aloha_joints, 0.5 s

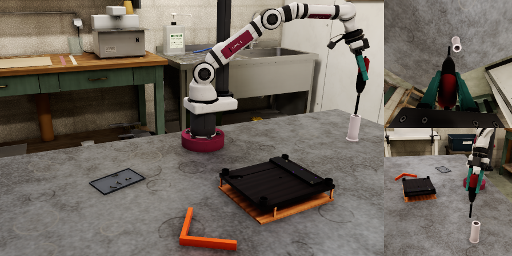R joints -71 46 46 -30 79 -2, 225 561 271, 23 30 -93, -79 61 0, 34. Camera 1182 -538 537, -87 36 -34, 38 92 0
[-1.239, 0.802, 0.806, -0.529, 1.385, -0.033, 0.42]

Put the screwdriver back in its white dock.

[-1.297, 0.900, 0.810, -0.521, 1.263, 0.101, 0.00]
